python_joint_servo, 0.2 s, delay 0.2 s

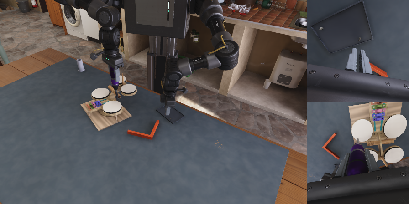R joints 107 13 -112 106 -68 11 34, 490 -103 267, 0 0 -100, -55 -84 0, 35. L joints 71 26 -102 103 -70 -21 95, 437 158 58, 1 -5 -100, 94 34 -1, 8. Torso joints 809. Camera 1305 314 823, -76 -20 -62, -26 96 0
right.servo_j([1.863, 0.234, -1.958, 1.842, -1.190, 0.191, 0.598])
right.gripper.move(0.035)
left.servo_j([1.235, 0.446, -1.784, 1.793, -1.228, -0.365, 1.653])
left.gripper.move(0.008)
torso.move(0.809)

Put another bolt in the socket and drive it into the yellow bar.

right.servo_j([1.868, 0.236, -1.955, 1.846, -1.192, 0.195, 0.600])
right.gripper.move(0.025)
left.servo_j([1.210, 0.417, -1.840, 1.725, -1.200, -0.386, 1.760])
left.gripper.move(0.009)
torso.move(0.807)
